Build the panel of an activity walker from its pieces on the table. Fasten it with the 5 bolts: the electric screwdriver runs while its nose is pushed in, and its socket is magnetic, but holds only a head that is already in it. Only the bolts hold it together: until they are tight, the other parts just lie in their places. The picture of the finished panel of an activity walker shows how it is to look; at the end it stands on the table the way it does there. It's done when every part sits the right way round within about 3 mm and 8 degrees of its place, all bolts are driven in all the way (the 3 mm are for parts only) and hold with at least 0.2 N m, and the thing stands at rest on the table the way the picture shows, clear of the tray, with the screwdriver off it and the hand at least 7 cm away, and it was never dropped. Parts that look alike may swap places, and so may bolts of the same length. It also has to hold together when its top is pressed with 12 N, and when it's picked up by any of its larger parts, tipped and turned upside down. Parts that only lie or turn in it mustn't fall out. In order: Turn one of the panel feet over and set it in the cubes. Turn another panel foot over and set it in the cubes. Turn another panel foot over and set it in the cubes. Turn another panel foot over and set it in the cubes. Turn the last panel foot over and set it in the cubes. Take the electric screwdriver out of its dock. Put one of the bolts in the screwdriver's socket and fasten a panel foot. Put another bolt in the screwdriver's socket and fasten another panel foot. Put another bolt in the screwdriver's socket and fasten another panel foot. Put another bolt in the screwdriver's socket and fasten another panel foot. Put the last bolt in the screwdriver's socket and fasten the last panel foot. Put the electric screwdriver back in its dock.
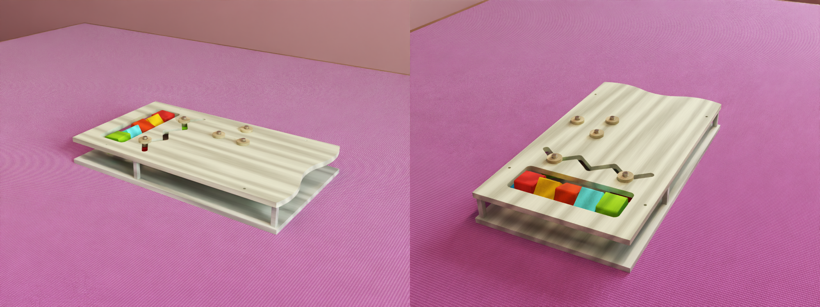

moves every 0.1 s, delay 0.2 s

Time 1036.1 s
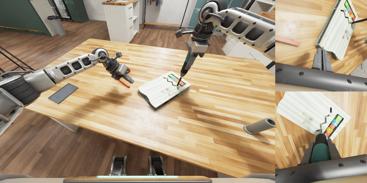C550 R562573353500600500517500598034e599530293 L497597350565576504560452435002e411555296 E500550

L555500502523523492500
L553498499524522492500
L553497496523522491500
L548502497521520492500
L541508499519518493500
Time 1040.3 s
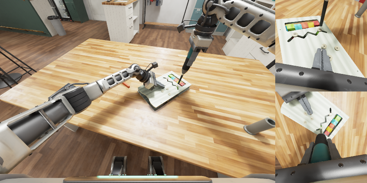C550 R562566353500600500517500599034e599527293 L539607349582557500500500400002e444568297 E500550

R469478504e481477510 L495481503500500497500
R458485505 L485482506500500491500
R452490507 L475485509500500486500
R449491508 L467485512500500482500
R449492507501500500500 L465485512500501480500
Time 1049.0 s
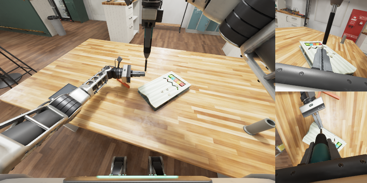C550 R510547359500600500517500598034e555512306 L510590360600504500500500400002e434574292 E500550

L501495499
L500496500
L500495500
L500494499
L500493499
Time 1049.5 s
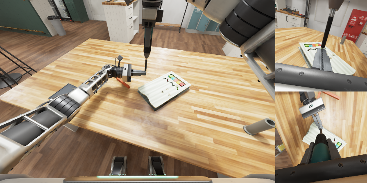C550 R510547359500600500517500598034e555512306 L511588359600504500500500400002e433574292 E500550

L501492500
hold
L501494500
L500496500
L500499500
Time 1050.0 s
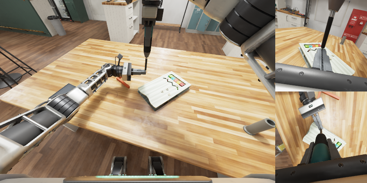C550 R510546359500600500517500599034e555511306 L511586359600505500500500400002e432574292 E500550

hold
L501500500
hold
hold
hold
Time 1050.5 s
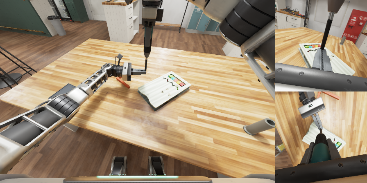C550 R510547359500600501517499598034e555512306 L511586359600504500500500400002e433574292 E500550

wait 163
L500499500500500499514
L500499500500500499508
hold
hold
hold
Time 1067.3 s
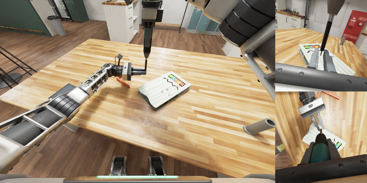C550 R510547359500600501517499598034e555512306 L511585359600503500500500400010e433574292 E500550

L498504500
L496508500
L488509500
L477507500499500501500
R503499499 L466505500493498504500
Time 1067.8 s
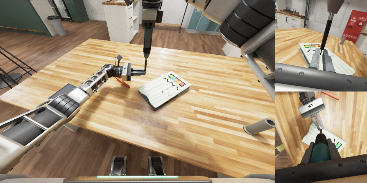C550 R510548359499600500517500598034e555512306 L509588359600503500500500400010e433574292 E500550

R509502498 L459505500484495508500
R519505495 L457505500475493511500
R527508491 L459504500469491514500
R533511489 L460505499467490515500
R535514488e540507492 L460506498466489515500
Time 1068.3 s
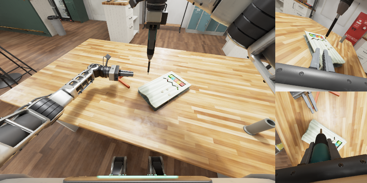C550 R516549358500600501517499598034e561513306 L490590360598517505509473404010e419573288 E500550

R534513488 L459507498466487515500
R534512487 L458506499467486516500
R533511486 L457505498468484515500
R534512486 L457506497469482515500
R528513489 L457506498471479515500
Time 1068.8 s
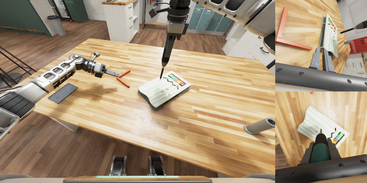C550 R534556351500600501517499598034e582517301 L468593359587548507543431442010e402563286 E500550

R519514494 L458504500472477514500
R510514497 L459505500473476514500
R505512497 L458507498475474515500
R501507498 L456506497477472516500
R500502499 L455503497479471515505
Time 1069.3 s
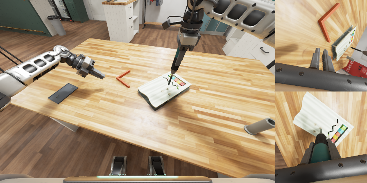C550 R545564347500600500517500598034e595522295 L443596358565576507575435511010e392550284 E500550

L455502499481470515500
L456503501482469515500
L457503501485468514500
L456502500487466515503
L456502498489466515500
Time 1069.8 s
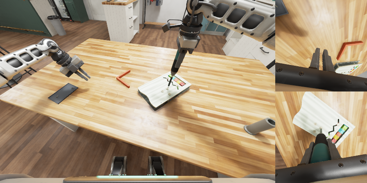C550 R545565347500600500517500598034e595523295 L419598358538592507564469570014e389543283 E500550

L458502498490466515500
L460504497491467515500
L463508497492469515500
L471515498494476511500
L481522498496485507504
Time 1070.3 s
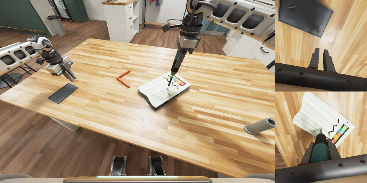C550 R545565347500600500517500598034e595523295 L397600357507600503515496599013e388539283 E500550

L490523498498493503500
L496519499500498501497
L500512500
hold
hold
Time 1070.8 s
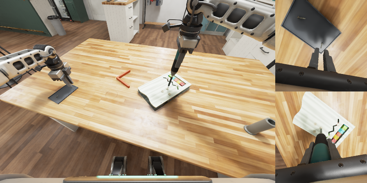C550 R545565347500600500517500598034e595523295 L391610356501600500500500600014e391542285 E500550

L500500500
hold
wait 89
L500501500500500500503
L500503500503500498500
L500506500507500496493
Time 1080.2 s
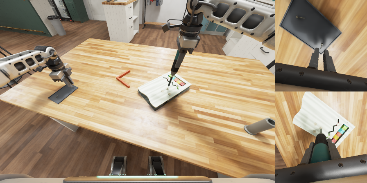C550 R545565347500600500517500598034e595523295 L391610356501600500501500600015e391542285 E500550

L499510499508500496500
L499512499508500496500
L500511500
L500509500502500499500
L500505501
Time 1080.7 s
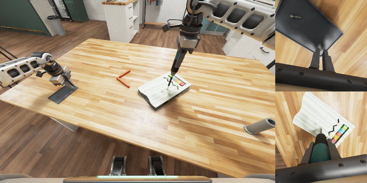C550 R545565347500600500517500598034e595523295 L391616356507599512500488599009e386545279 E500550

L500502501
hold
hold
L500500500500500500503
L500500500500500500503
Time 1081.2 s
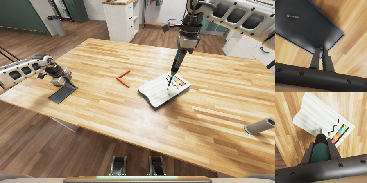C550 R545565347500600500517500598034e595523295 L391617356507599512500488599009e387546279 E500550

L500500500500500500495
hold
hold
hold
L500500499
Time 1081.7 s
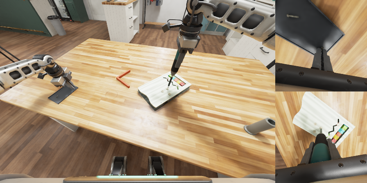C550 R545565347500600500517500598034e595523295 L391617356507599512500488599004e387546280 E500550

L499500497
L497500496
L497500496
L498500496499500500500
L499501497496500502500
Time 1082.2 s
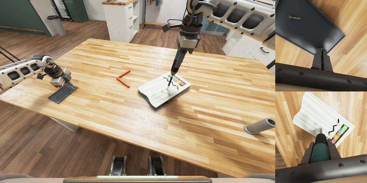C550 R545565347500600500517500598034e595523295 L391617355507599512500488599004e386545279 E500550

L499501499493500504500
L500501500492500504500
L500501500492500504500
L499502499
L499502500
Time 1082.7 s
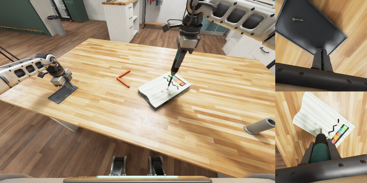C550 R545565347500600500517500598034e595523295 L390618354501600501501499600004e391545284 E500550

hold
hold
L499502500500500501495
hold
L499502499
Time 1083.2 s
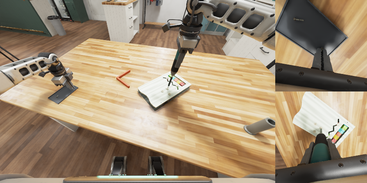C550 R545565347500600500517500598034e595523295 L390618355500600500501500600002e391546285 E500550

hold
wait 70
R499500500
R499503500
R499506499
R500506499
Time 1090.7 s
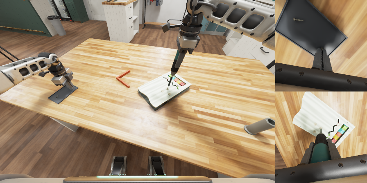C550 R545566347500600500517500598034e595523295 L390618355500600500501500600002e391546285 E500550

R500505500
R500505500
R500503501
R500502501
R500502501
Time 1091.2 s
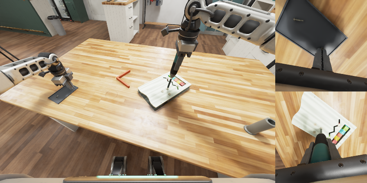C550 R545569347500600500517500598034e595524295 L390618355500600500501500600002e391546285 E500550

R499502500
R499503499
R499504499
R500504499
R501504499
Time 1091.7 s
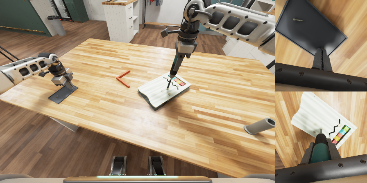C550 R545570347500600501517499598034e595525295 L390618355500600500501500600002e391546285 E500550

R501505499
R501505500
R501505501
hold
R500505501
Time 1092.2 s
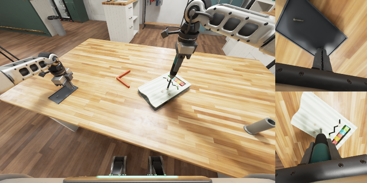C550 R545570347499600501517499598034e596525295 L390618355500600500501500600002e391546285 E500550

hold
R500505500
hold
R500504500
R500504500
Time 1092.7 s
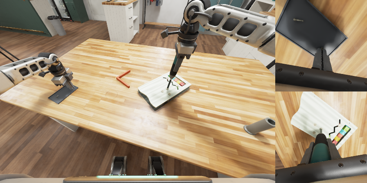C550 R545571347500600501517500598034e595525295 L390618355500600500501500600002e391546285 E500550

hold
Re499515501
R500505500 Le501497501
Re500508500
hold
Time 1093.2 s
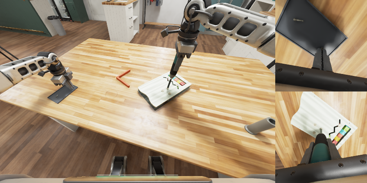C550 R545570347500600501517499599034e595527296 L390616355500600500501500600002e391544285 E500550

hold
R500505500
hold
hold
hold
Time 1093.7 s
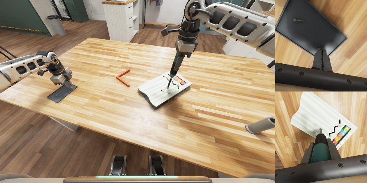C550 R545569347500600501517499599034e595526296 L390615355500600500501500600002e391544285 E500550

R500506500
hold
hold
hold
hold
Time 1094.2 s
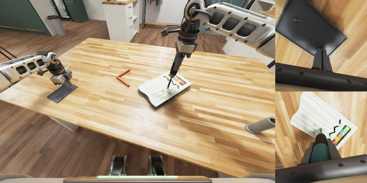C550 R545569347500600501517499598034e595527296 L390615355500600500501500600002e391544285 E500550

R500506500
hold
hold
hold
hold
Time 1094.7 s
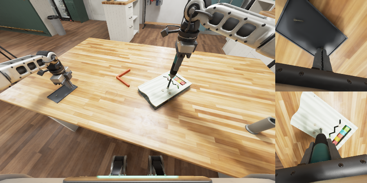C550 R545570347500600501517499598034e595527296 L390615355500600500501500600002e391544285 E500550

hold
R501506500
hold
hold
R500505500
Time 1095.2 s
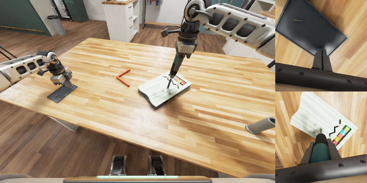C550 R545570347500600501517499598034e595527296 L390615355500600500501500600002e391544285 E500550

hold
hold
R500506500
hold
hold
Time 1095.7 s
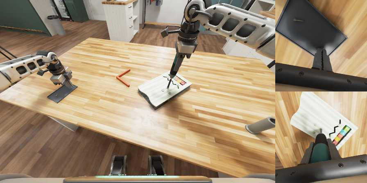C550 R545570347500600501517499598034e595527296 L390615355500600500501500600002e391544285 E500550

hold
hold
hold
hold
L500500500
